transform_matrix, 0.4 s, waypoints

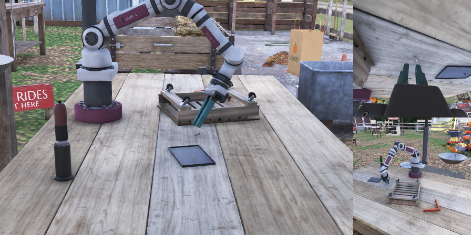R 352 -174 36, -48 -28 -83, 33 -93 12, 15. Camera 271 -1607 475, 1 96 -28, 100 0 2
matrix: 0.814 0.333 -0.476 0.352 0.218 -0.935 -0.280 -0.174 -0.538 0.124 -0.834 0.036; gripper: 0.015

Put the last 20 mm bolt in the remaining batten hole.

matrix: 0.479 0.670 -0.567 0.371 0.408 -0.742 -0.532 -0.167 -0.777 0.023 -0.629 0.040
